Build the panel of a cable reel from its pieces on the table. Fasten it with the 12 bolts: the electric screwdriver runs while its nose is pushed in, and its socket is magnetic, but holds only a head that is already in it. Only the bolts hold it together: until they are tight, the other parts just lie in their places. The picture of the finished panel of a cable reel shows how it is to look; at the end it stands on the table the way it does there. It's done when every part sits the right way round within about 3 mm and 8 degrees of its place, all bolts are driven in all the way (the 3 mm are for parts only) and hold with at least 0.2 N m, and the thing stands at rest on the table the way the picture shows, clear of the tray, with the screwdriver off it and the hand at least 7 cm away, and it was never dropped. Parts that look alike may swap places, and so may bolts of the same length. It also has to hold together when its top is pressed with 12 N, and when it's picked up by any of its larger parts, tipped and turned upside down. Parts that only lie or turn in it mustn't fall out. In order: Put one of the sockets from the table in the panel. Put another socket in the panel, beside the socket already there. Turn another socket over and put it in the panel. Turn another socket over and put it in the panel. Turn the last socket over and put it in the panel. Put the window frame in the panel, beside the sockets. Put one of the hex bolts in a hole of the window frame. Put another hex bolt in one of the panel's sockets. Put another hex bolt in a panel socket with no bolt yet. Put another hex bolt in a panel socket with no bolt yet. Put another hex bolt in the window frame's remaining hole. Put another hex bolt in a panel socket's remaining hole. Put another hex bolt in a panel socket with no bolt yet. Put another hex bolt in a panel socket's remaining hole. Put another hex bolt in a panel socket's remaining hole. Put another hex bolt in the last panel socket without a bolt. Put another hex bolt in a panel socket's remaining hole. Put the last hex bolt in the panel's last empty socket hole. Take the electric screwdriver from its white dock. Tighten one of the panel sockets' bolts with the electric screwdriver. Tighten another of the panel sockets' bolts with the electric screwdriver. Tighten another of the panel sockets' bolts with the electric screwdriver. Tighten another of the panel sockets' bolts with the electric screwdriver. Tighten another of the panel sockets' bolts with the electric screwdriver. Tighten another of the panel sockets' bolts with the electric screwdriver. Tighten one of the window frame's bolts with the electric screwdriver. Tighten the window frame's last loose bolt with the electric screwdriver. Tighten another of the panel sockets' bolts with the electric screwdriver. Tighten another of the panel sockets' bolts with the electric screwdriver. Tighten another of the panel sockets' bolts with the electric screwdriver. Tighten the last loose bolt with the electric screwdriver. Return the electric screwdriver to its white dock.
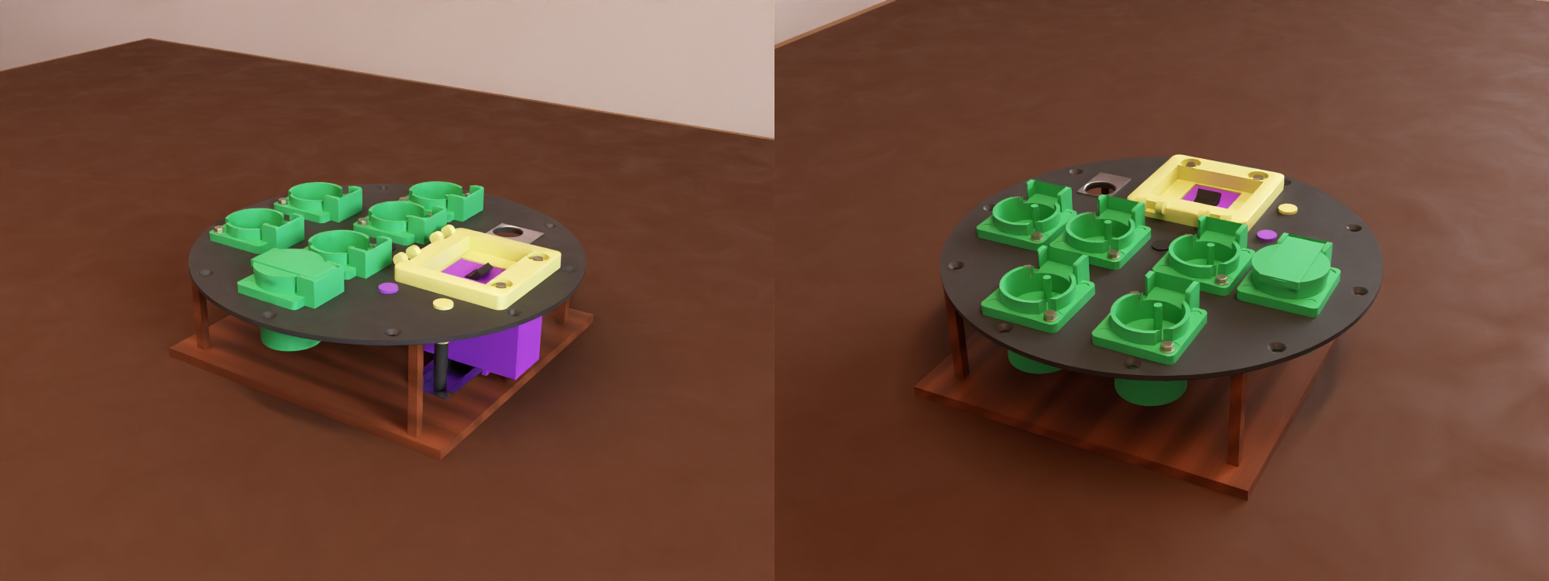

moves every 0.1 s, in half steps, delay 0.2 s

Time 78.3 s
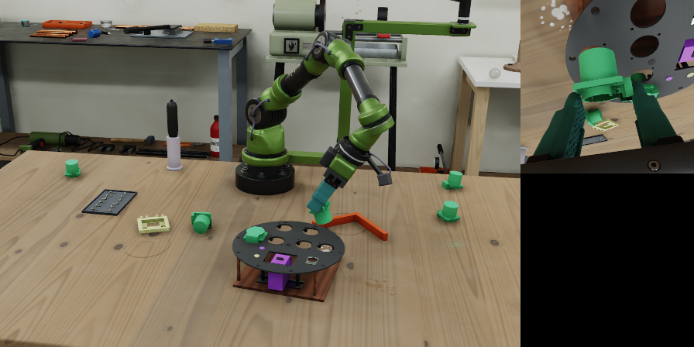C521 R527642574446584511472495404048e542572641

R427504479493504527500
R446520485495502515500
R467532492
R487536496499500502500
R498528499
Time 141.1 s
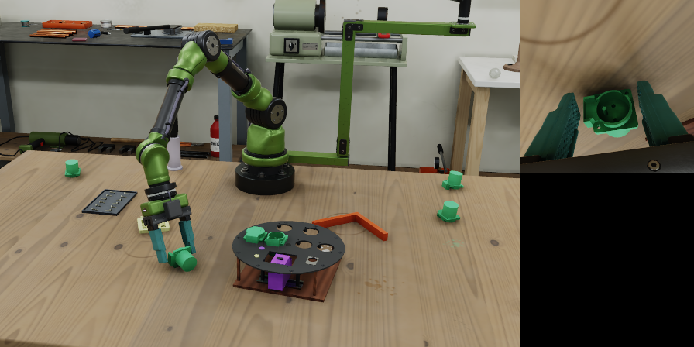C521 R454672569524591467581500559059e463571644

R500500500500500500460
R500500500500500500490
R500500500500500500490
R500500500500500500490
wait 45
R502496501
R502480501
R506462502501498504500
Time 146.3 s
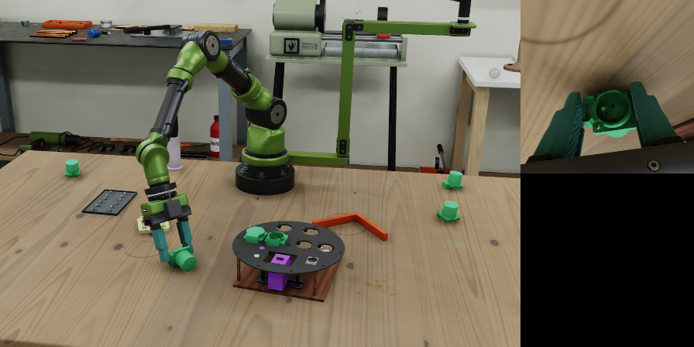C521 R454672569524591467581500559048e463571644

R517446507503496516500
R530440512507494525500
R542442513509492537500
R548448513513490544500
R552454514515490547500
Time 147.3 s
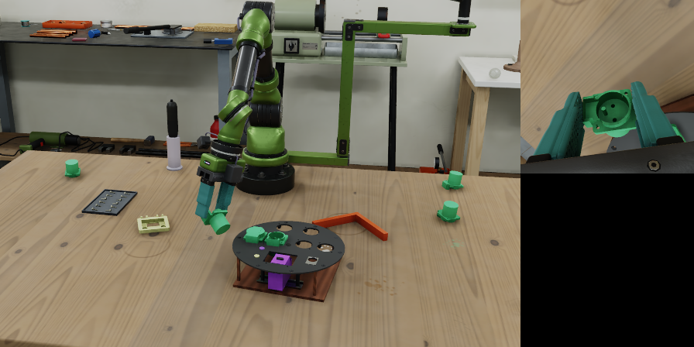C521 R474649575472595484562530572048e498554650

R563470514526492544500
R565472514526492544500
R565474514527492542500e569528474
R565478514529494541500
R567484515532496539500
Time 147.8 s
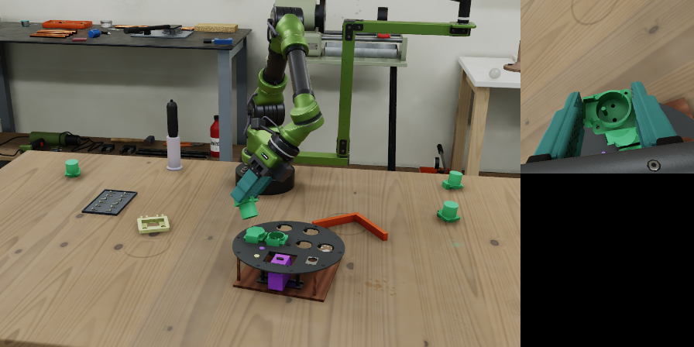C521 R491640579437578500542534584048e514556646

R567492515530498537500
R565508514524498529500
R553522511519500521500
R531534508511500512500
R513538504
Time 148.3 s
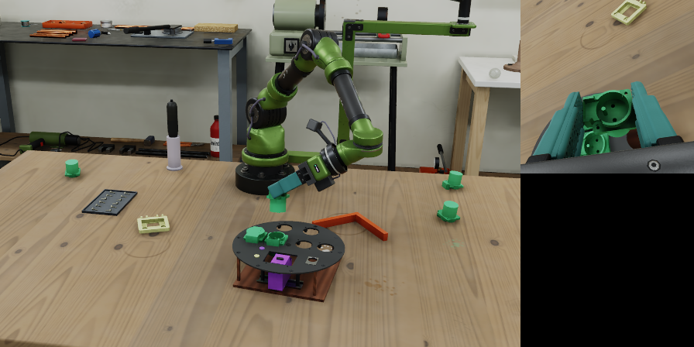C521 R509639582416552514530524592048e533569639

R504536501
R500528500
hold
hold
R500500500
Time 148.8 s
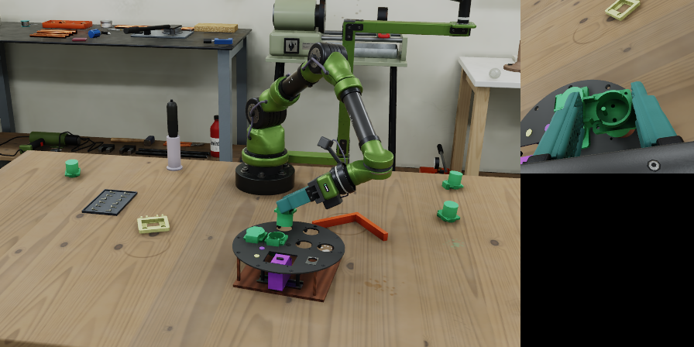C521 R511647583414549515529522593048e538576635

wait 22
R499502502
R499506502
R499508502
R499508502
R501506503503500499500
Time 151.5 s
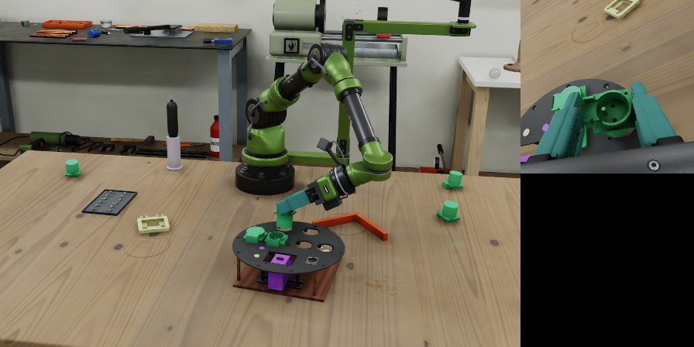C521 R511648583414549515529522593048e538576635

R501504503504500499500
R500502500507500498500
R499500497511500497500
R499502496514500494500
R499504496516500495500
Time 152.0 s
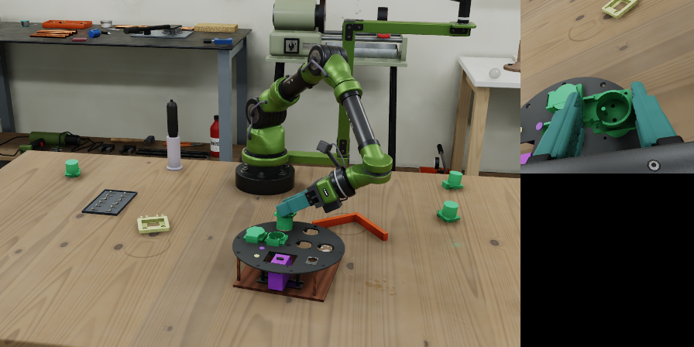C521 R511649584415549517529518594048e538577634

R499504496516500495500
R499506496514500496500
R499510497509500497500
R499510497507500498500
R499512497
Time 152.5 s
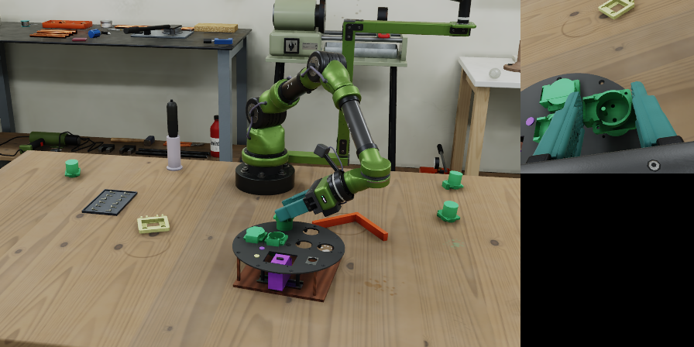C521 R511650582417550524530503595048e537580631

R499512497
R500510500
R500510500
R500512500
R500512500
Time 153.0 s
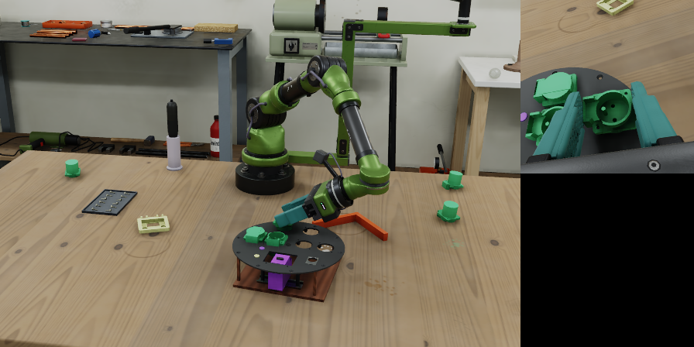C521 R511653582417550525530501595048e538582629

R499510502
R499508502
R498506499
hold
R497502501
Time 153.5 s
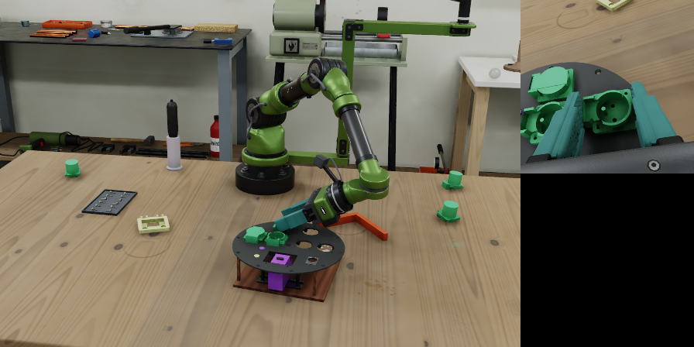C521 R511656582417550525530501595048e538583629

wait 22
R500500500500500500514
R500500500500500500507
hold
hold
hold
hold
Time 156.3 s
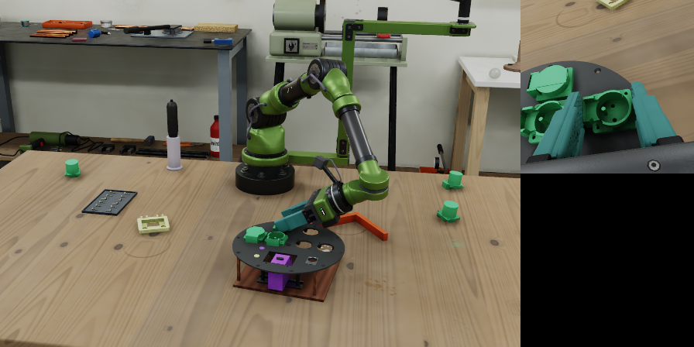C521 R511657582417550525530501595055e538584628

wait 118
R497488501
R497472501
R517464507503500499500
R545464518504500495500
R571474529507502485500
R587486536513502473492
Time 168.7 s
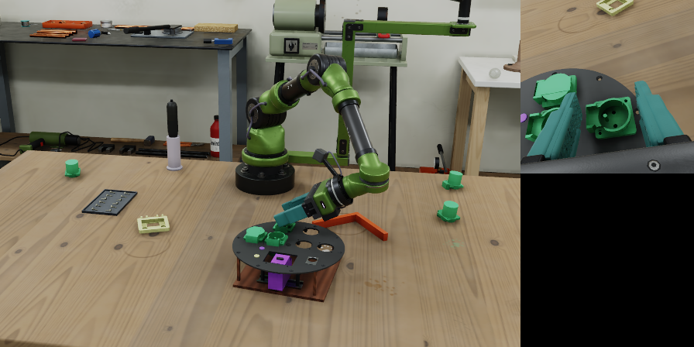C521 R512652583418550526530500595055e538581630

R593496538518502464500
R589502539518502457500
R587506538517500453500
R585508535518498451500
R583508535516498450500
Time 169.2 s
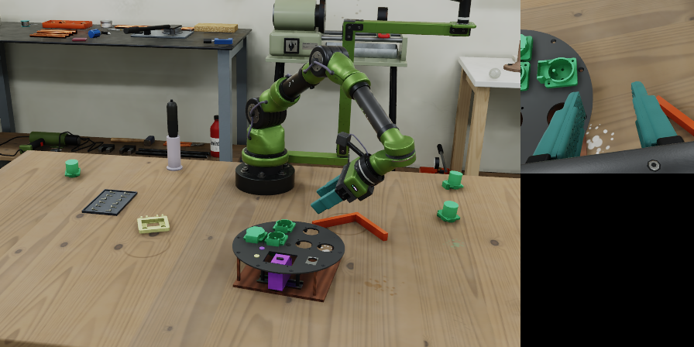C521 R534648592434567533529481594047e539576635

R585506535512498449500
R585506537510498449500
R583506537508496448500
R583506535506494447500
R584508533504494449500
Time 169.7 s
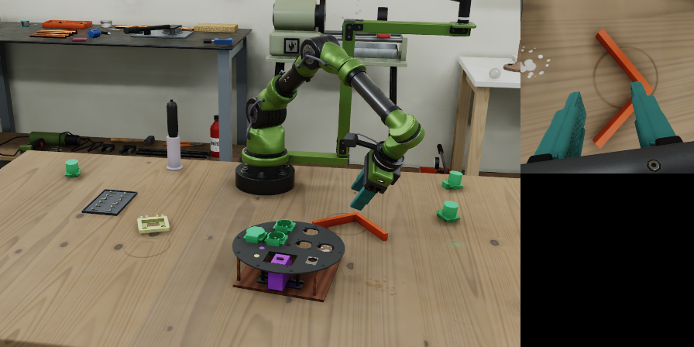C521 R557650602469585542512459591047e533571636

R584510533502496448500
R584508533499496449500
R583508535497494449500
R583508535494494448500
R583508535491496449500
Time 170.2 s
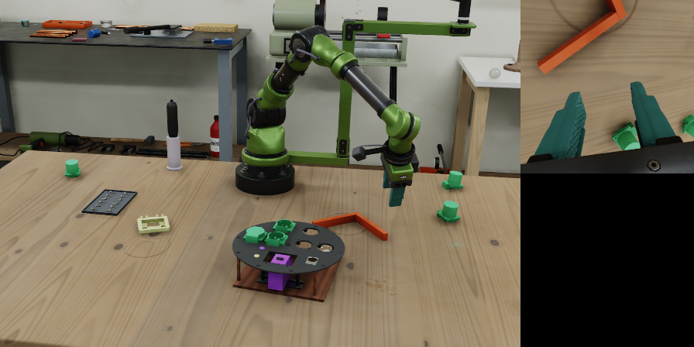C521 R580653611509589545486457589047e528567638

R583506535489496448500
R583508535488496452500
R583514535488498458500
R580518532489500467500
R569520528493500477500e520524483
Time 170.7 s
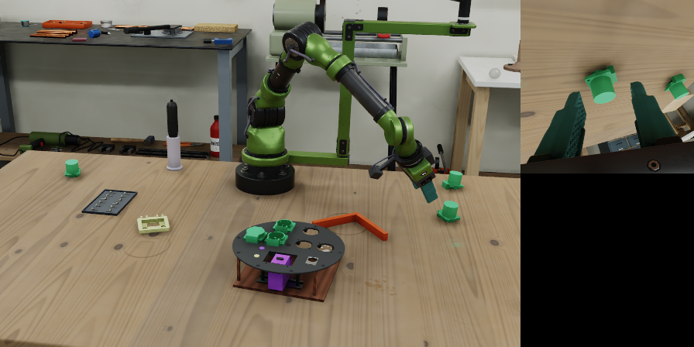C521 R603654621547579539464476590047e523566637

R552522521496500486500
R534526513
R517520507
R506510502
hold
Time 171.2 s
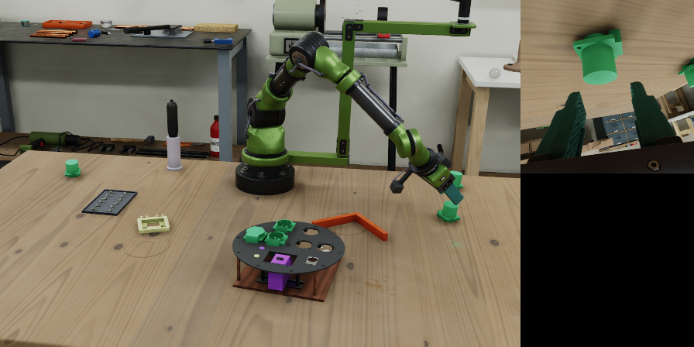C521 R619660628561571535461488591047e528572633

R500500500
hold
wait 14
R500504500
R498512499
R498520499
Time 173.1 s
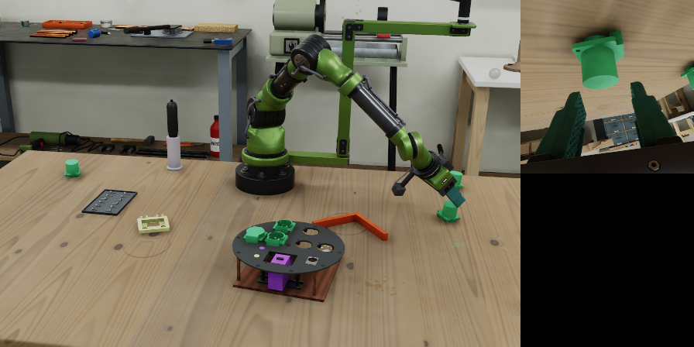C521 R620661628561571535461488591047e528573632

R498522499
R500522500
R500520500
R500516500
R500512500
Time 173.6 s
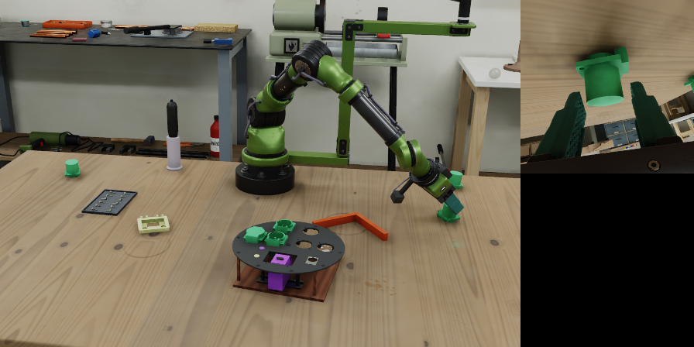C521 R620666628561571535461488591047e529576630

R500508500
R500504500
hold
R500500500500500500460
R500500500500500500460
R500500500500500500460
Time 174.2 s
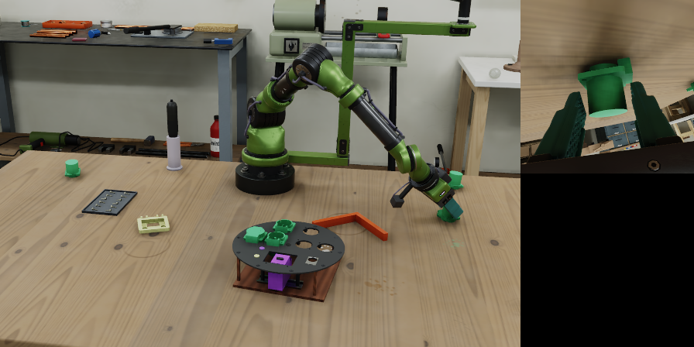C521 R620669628561571535461488591047e529577628

R500500500500500500461
hold
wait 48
R500496500
R500482500
R500460500
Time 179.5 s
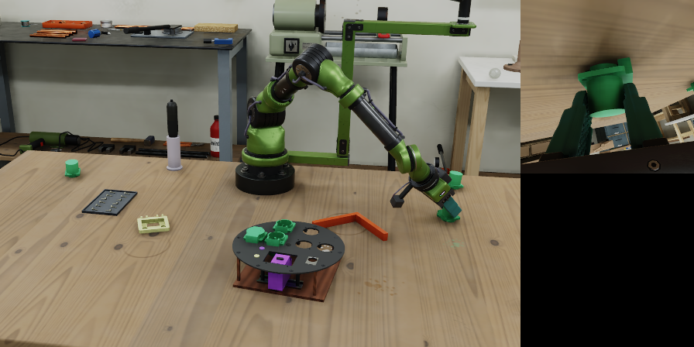C521 R620669628561571535461488591034e529577628

R496436499502502501500
R487420494505506504500
R463420484511514506500
R439430474515522507500
R423448465520530510500
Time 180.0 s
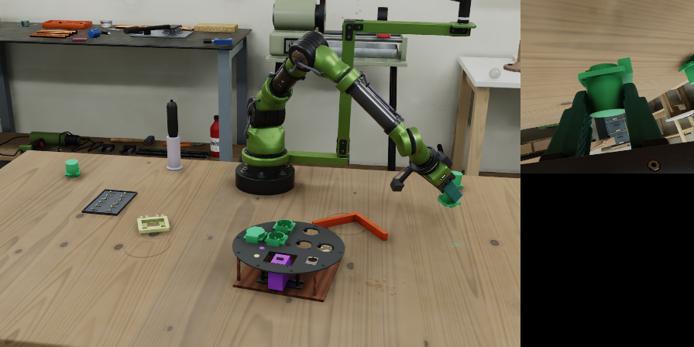C521 R619656627561571535463487592034e526569634

R415468463525536512500
R413486462527538513500
R415498463527540513500
R419502466530542512500
R418502468530542512500e479486521
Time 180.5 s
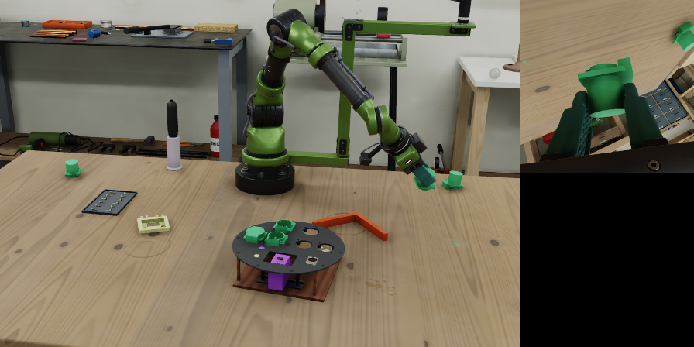C521 R598644618564571530493467594034e513558643

R418502468530540512500
R420502466530540512500
R416504467531540510500
R413504468529540509500
R416506467529542507500
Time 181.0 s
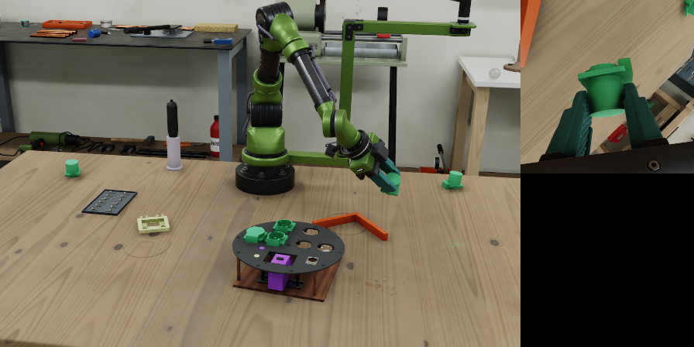C521 R576644609567570524532444576034e507555648

R419506466531542508500
R419506466531540508500
R420504466532540506500
R420504468532540506500
R420502468532540506500
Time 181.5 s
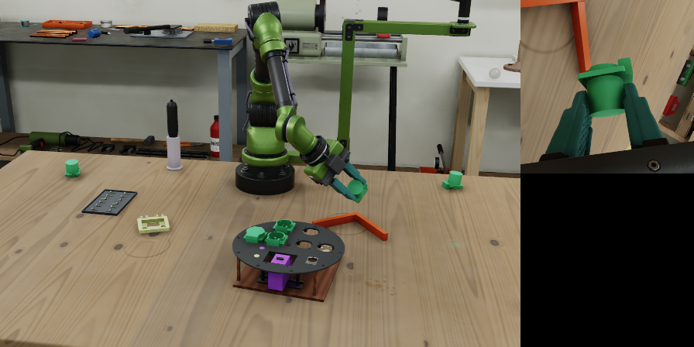C521 R553645601570570517560430539034e500555648

R417502470530540503500
R419504472530540503500
R419504472532540504500
R417504472533540502500
R414504473534540500500
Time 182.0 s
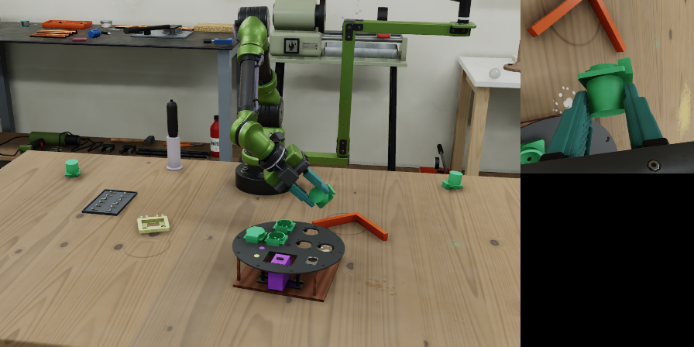C521 R531646592572568511569428492034e494557646

R417502472534540500500
R419500472534540500500
R421500473534540500500
R422500473532540498500
R421502471532540498500
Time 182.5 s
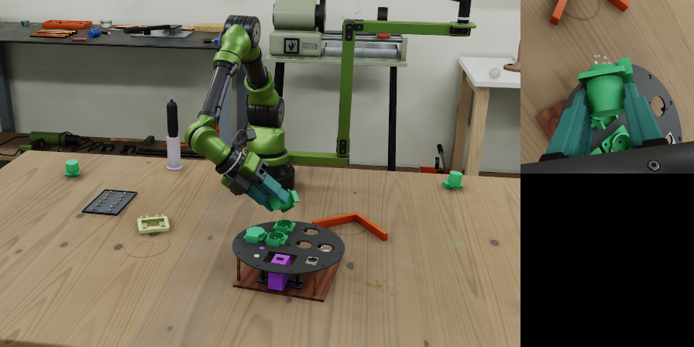C521 R508647585574567504558439446034e487561641

R419504470534540498500
R419504470535540496500
R420502475533538496500
R419502477533538494500
R419506472533538494500
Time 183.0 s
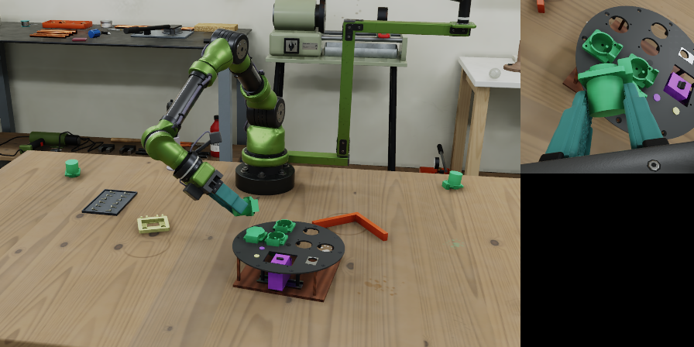C521 R487647577576565497530462412034e479570634

R419514470532536493500
R419532472527532494500
R420550475525528495500
R441564479518520497500
R465572485509512499500
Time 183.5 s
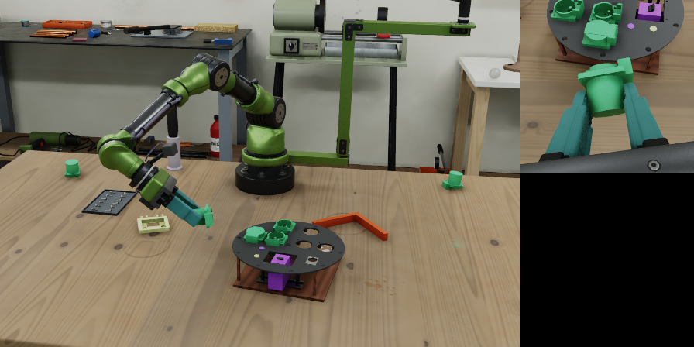C521 R464651570577563491496490401034e468585628

R483566493504506499500
R495552496
R501536498500502500500
R501526498
R500520500
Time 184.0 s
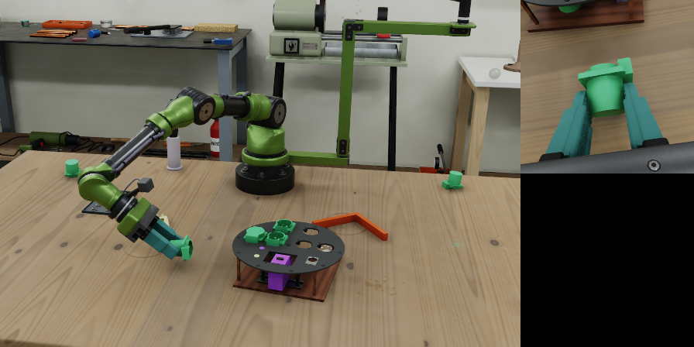C521 R455667566577562489485501401034e461602625

R500516500
R500510500
hold
hold
hold
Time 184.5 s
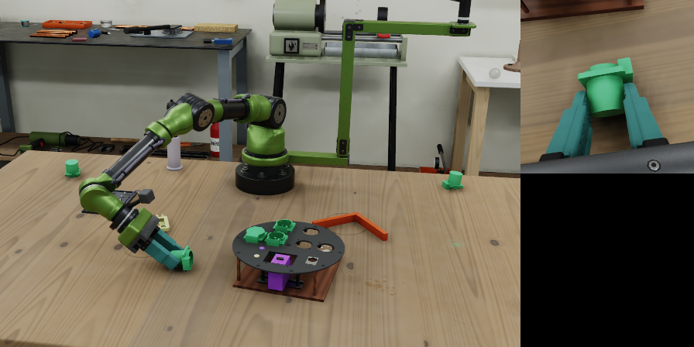C521 R455672566577562489485501401034e460605624

hold
hold
hold
hold
hold
hold
hold
hold
hold
hold
R500500500500500500514
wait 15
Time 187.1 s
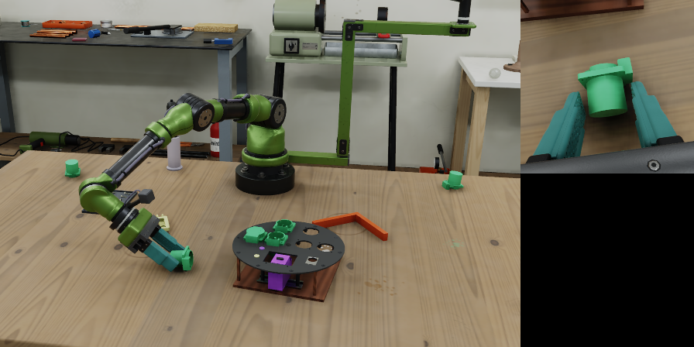C521 R455672566577562489485501401048e460605624

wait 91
R502488501
R501468503
R499460502494494505500e515468500
R500464500486488510500
R503472499478480516500
R501484498472470523511
R501490498469464526500
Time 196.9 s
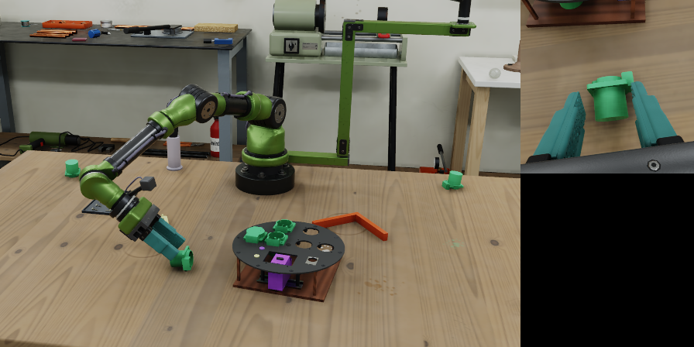C521 R455665567576565489489495401048e463599624

R502492501469464526500
R502494501471462526500
R503494499471460526500
R503492497473460525500
R503492499475458526500
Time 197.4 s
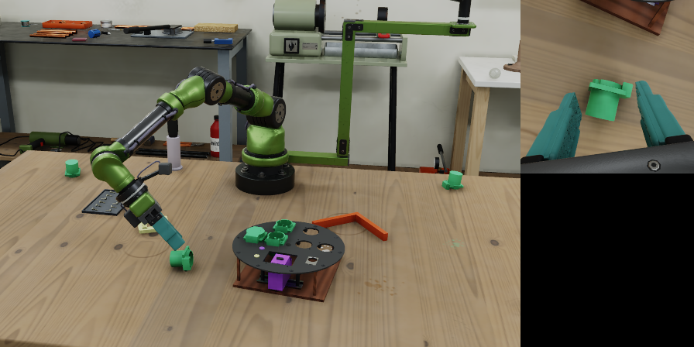C521 R456662566562578491524469408059e468589626

R503494499478458524500
R504494499480456525500
R504494499481456526500
R503494499482454524500
R504494499484454524500
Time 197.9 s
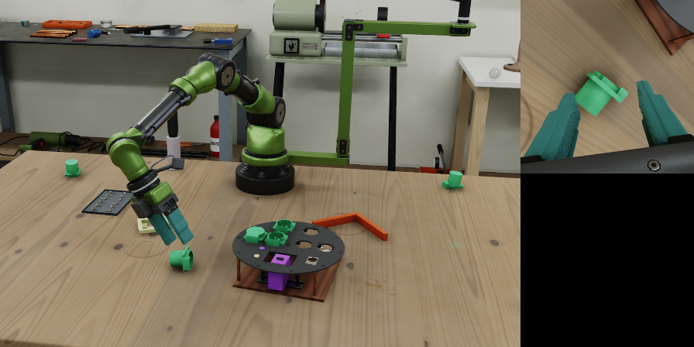C521 R457660566546588493565461435059e473581628

R504494499486454523500
R504494499488452524500
R506496500488452524500
R509498499491452522500
R507498498493450521500
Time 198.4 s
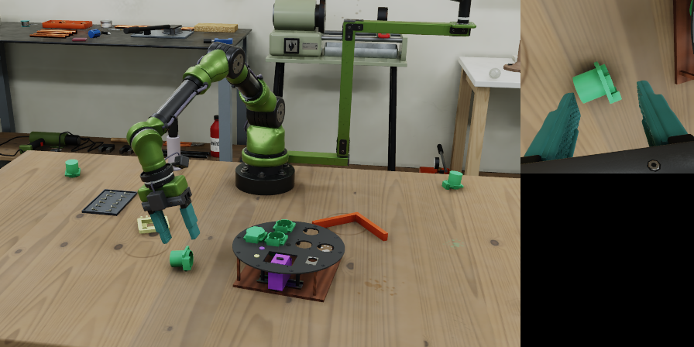C521 R457659566528596496593472476059e479575630

R507500498497450522500
R507500498497450522500
R509500499499450523500
R509502499502450521500
R509502499504450520500
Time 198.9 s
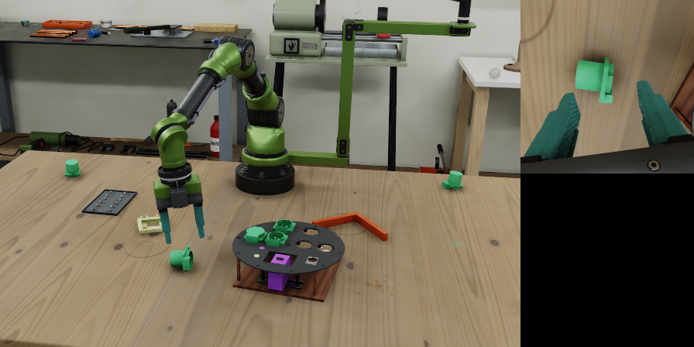C521 R459658565508600499597492523059e485571631

R504502499504450520500
R504504499506450521500
R504506499509450519500
R506508500513450519500
R504508499515452519500
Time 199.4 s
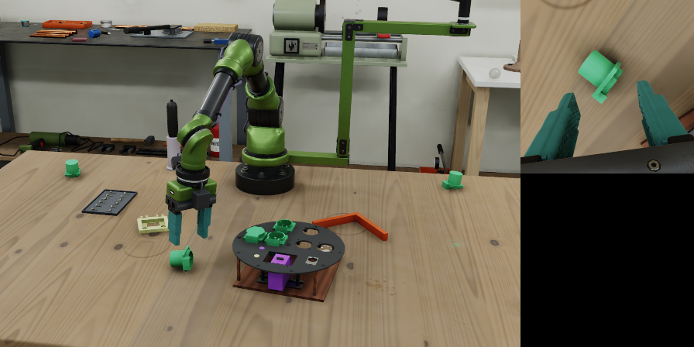C521 R461659565488599502575508565059e491569631

R504508499515452519500
R503508499515454519500
R502508501514460515500
R502508501515466513500
R500510500512474510500
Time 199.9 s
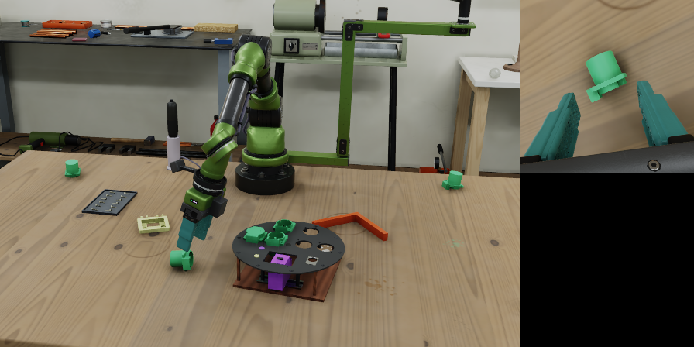C521 R462661564469595505537507593059e496571629

R500510500508482507500
R500508500505490504500
hold
R500500500
hold
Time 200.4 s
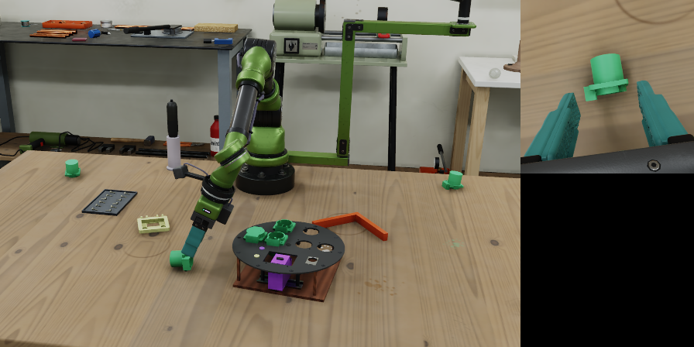C521 R462663565461592506515500599059e498572627

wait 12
R500502500
R500508500
R500518500
R500522500
R500522500
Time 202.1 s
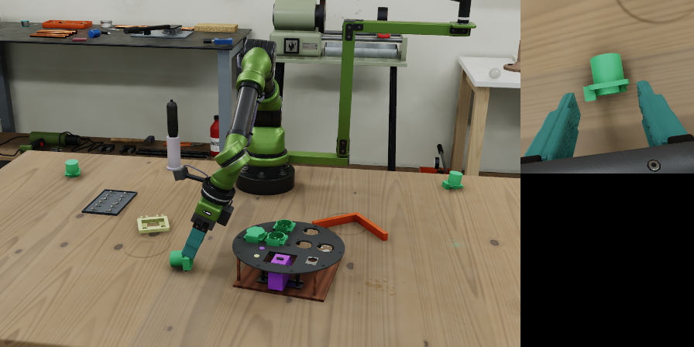C521 R462665565460592506515500599059e498572627

R500522500e509510492
R500522500
R500518500
R500514500
R500510500
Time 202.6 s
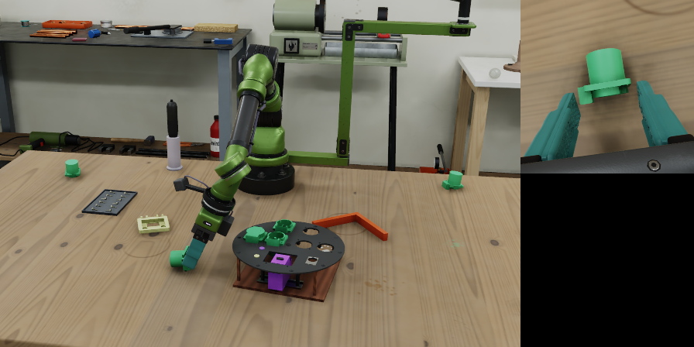C521 R462671564461592506515500599059e499575625

R500506500
R500504500
hold
hold
R500500500499500502460
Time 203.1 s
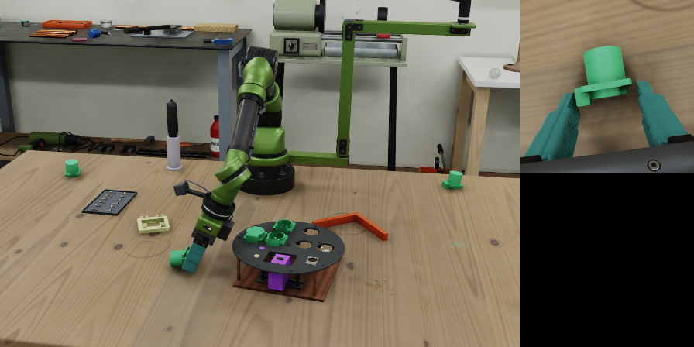C521 R463673565461592506515500599059e499576624

R500500500499500502460
R500498500500500500460
hold
R500500500
R500502500500500500490
